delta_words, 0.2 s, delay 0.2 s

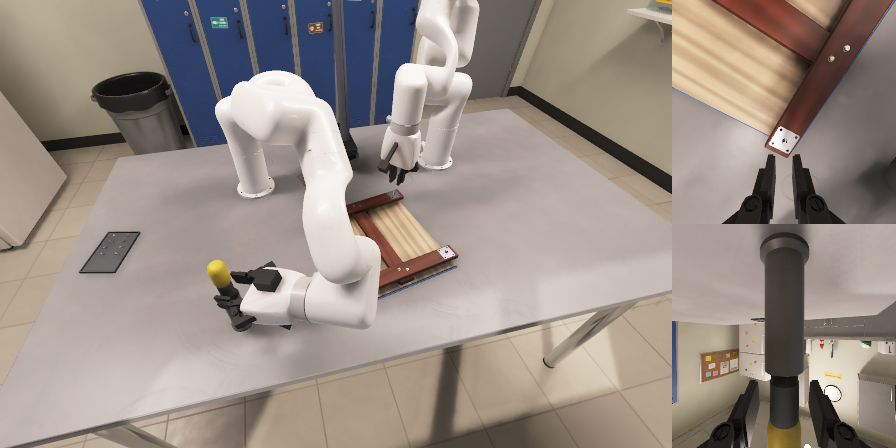R -208 516 335, -92 26 29, -30 0 -95, 50. L 173 552 753, -1 100 0, -80 -1 60, 17. Camera 658, -1 71 71, 100 2 0

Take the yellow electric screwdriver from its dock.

R left 10 down 2 away 2 tipaway 0 close 46 L right 0 tipaway 0
